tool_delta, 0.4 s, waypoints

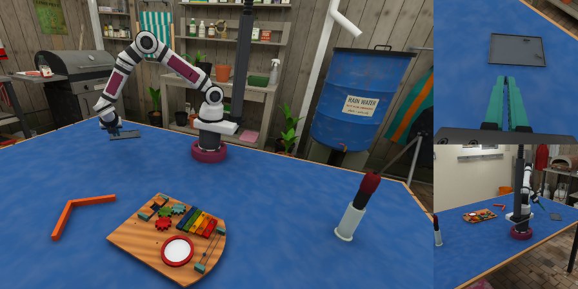R -451 422 870, -22 73 65, 94 -2 35, 6. Camera 485, 3 46 89, 100 -7 0

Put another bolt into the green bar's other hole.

R392525376501463491494
